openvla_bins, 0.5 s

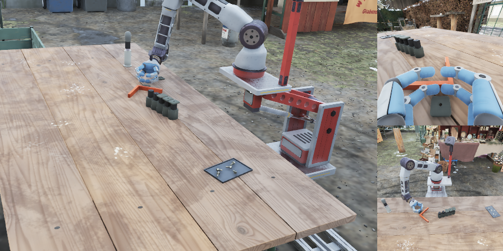R -222 -230 2111, -25 64 -72, -97 -17 19, 9, tips 18 -16 129, 18 9 128, -18 8 128, -18 -9 128. Base. Camera 1544, 7 -90 -44

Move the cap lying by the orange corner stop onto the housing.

130 124 134 128 128 128 24 128 130 129 128 132 131 128 133 131 128 124 131 128 128 128
